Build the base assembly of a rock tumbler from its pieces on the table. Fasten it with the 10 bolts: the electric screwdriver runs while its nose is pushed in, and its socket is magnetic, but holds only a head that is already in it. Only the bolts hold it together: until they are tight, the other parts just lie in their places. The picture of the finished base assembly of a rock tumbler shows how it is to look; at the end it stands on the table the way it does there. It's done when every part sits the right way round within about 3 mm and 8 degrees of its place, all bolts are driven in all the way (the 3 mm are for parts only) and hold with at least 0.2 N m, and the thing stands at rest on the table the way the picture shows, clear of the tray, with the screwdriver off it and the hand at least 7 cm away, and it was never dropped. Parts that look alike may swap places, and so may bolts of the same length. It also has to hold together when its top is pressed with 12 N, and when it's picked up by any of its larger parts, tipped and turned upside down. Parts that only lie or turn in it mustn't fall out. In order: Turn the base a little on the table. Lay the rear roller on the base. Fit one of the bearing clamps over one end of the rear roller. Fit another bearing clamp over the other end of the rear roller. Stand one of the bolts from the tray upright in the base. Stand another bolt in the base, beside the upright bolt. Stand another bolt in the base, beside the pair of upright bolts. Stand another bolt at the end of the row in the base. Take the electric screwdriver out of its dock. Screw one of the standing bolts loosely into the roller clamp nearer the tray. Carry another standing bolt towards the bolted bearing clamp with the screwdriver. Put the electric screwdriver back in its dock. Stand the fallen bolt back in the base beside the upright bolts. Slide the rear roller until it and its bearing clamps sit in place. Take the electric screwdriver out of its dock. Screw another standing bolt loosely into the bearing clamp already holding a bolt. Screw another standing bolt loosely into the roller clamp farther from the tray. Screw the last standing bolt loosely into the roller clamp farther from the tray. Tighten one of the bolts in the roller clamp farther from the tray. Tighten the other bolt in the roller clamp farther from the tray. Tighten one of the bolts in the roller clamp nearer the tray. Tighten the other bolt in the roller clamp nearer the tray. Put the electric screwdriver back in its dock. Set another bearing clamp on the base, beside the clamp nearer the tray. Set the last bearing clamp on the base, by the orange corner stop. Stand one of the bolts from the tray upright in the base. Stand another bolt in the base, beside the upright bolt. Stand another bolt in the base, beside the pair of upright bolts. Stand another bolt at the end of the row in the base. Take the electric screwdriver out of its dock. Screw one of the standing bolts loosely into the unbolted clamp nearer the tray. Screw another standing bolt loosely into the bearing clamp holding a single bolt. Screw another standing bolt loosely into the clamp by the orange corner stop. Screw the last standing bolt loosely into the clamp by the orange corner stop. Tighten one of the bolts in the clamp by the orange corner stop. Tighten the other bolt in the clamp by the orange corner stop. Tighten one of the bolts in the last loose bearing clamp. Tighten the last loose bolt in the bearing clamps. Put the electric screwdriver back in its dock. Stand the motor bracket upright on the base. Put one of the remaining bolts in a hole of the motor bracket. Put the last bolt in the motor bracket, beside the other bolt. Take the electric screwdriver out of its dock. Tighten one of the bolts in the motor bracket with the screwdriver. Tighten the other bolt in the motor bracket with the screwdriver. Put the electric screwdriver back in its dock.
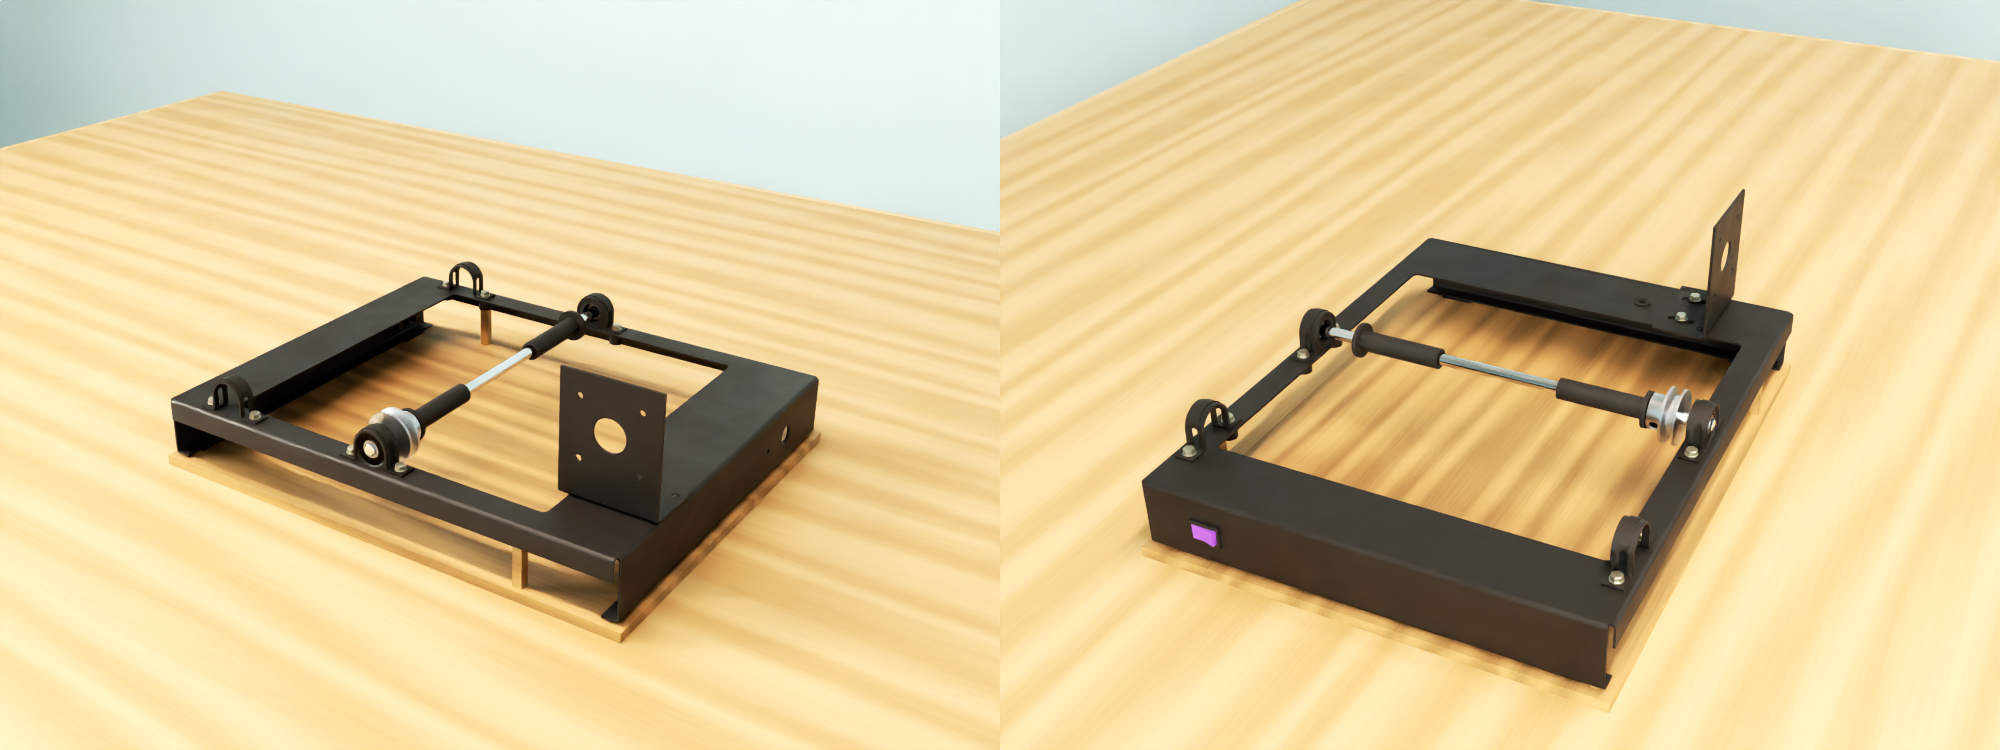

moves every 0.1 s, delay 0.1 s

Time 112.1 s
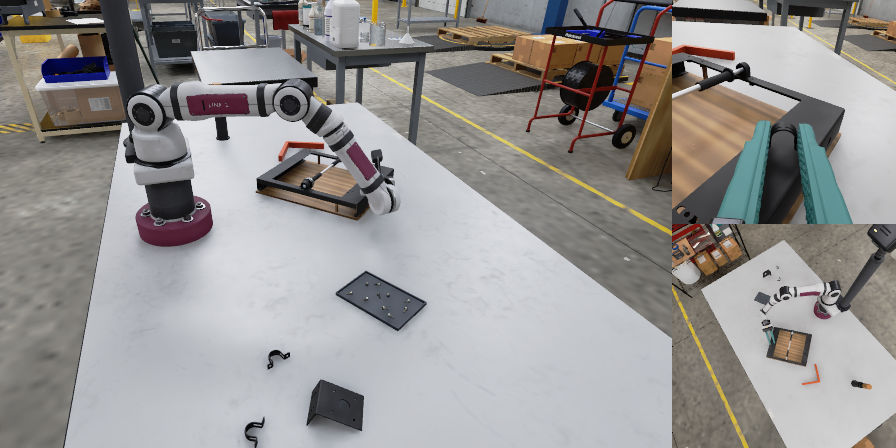C532 R524629524497521598600500504022

hold
R500502500
hold
hold
hold
hold
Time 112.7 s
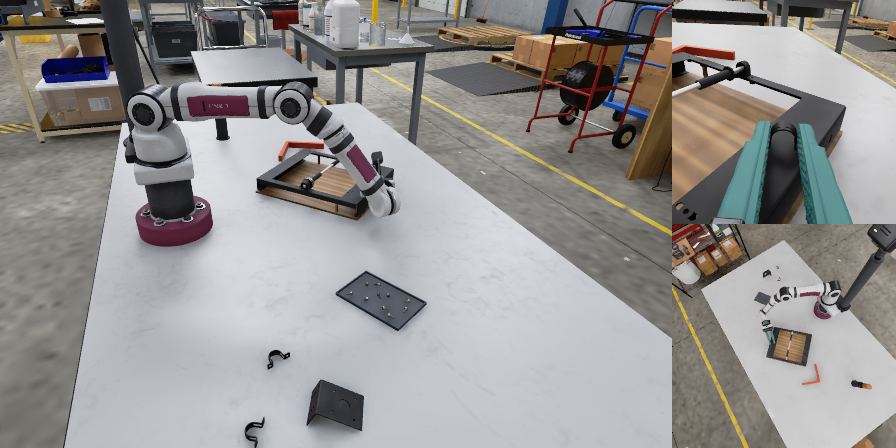C532 R524630524496521598600501504022

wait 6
R500501500
R500501500499500500515
R500501500499500500510
hold
hold
hold
hold
hold
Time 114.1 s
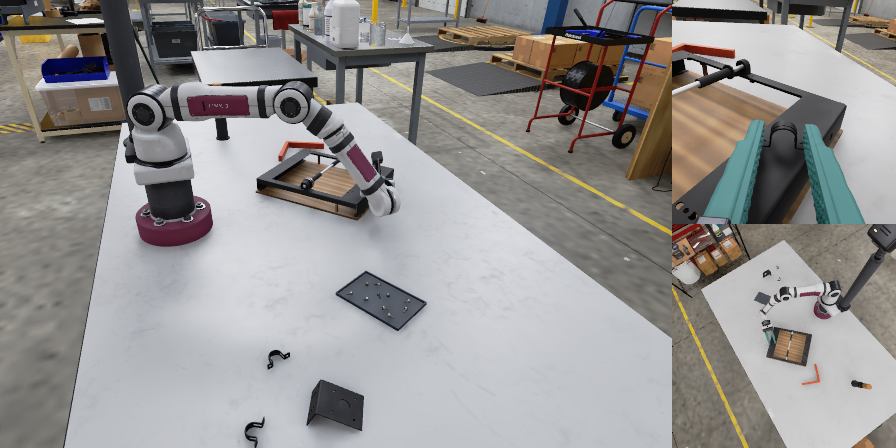C532 R524630524496522598600501504032

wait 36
R500499499
R500496496
R501492492499499500500
R500491491496497501500
R499491492493496501524
R500493495489495501500
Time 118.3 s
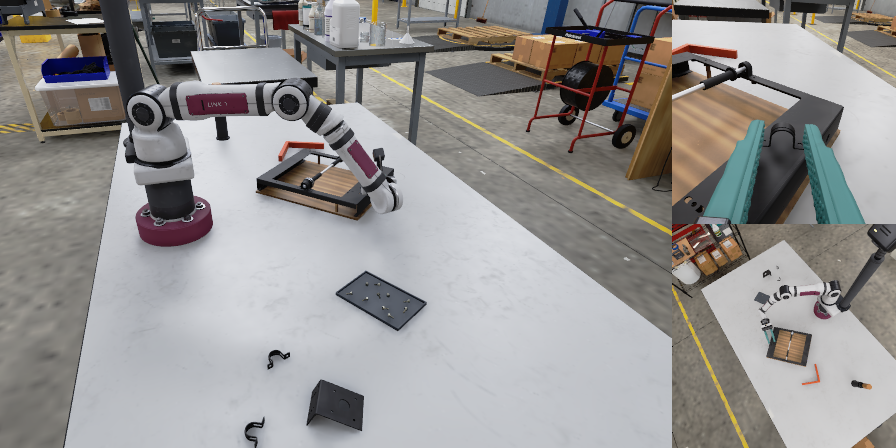C532 R524628522495523597600501505032

R501495498486494502500
R500497501484493503500
R500498503483494502500
R500498502482495502500
R500498501482496502500
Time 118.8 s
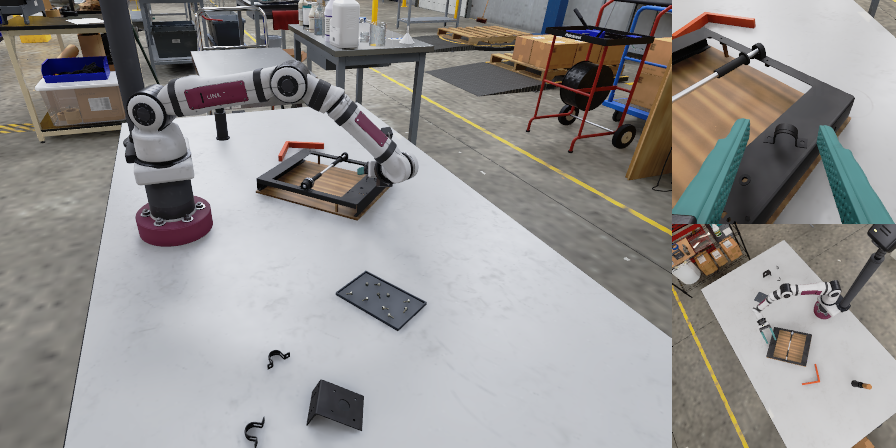C532 R524625521484547587599507515056

R500498501482497501500
R500498502481497500500
R500498502481498500500
R500498501481499499500
R500498501482500499500
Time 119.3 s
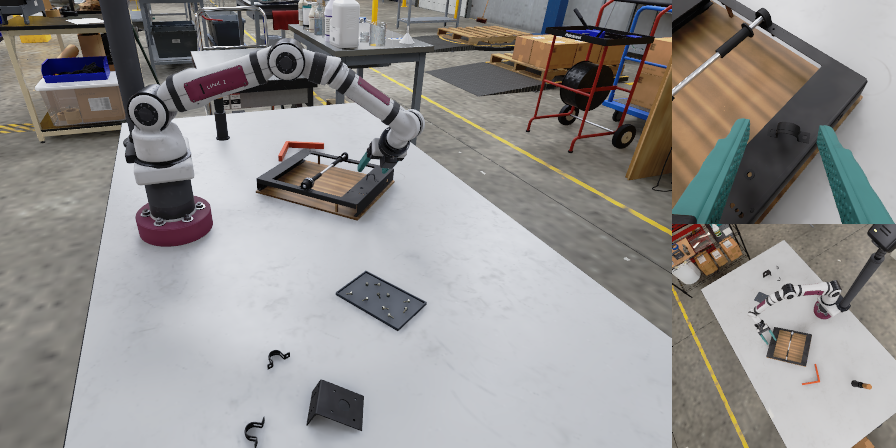C532 R524624521478573565598514517056

R500497502482500498500
R500497502481500497500
R499498502481501496500
R500498502482502495500
R500497502483502495500
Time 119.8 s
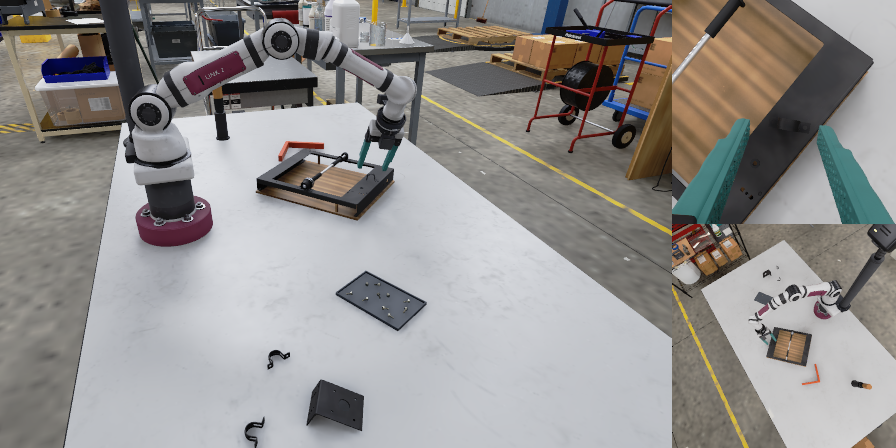C532 R524623522482592536598515511056

R500497502483502494500
R500497502483502493500
R501496502485501492500
R501496502487501492500
R501497502492501495500
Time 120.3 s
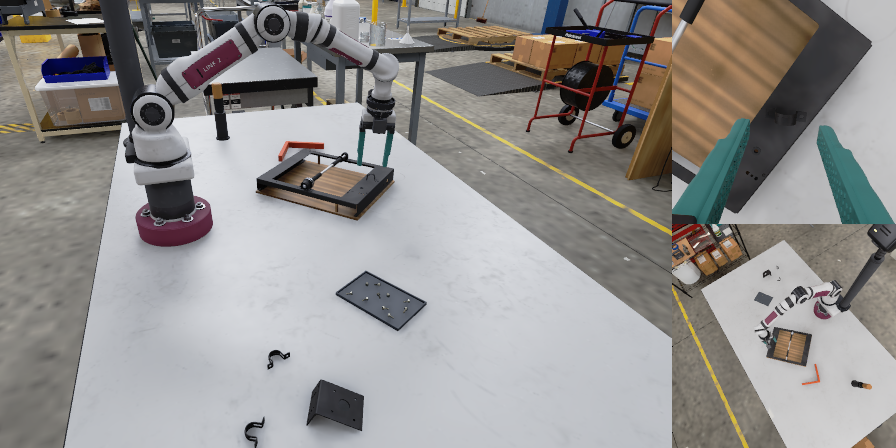C532 R524622523495600507600505504056

hold
R500500500499500500500
R500500500
hold
hold
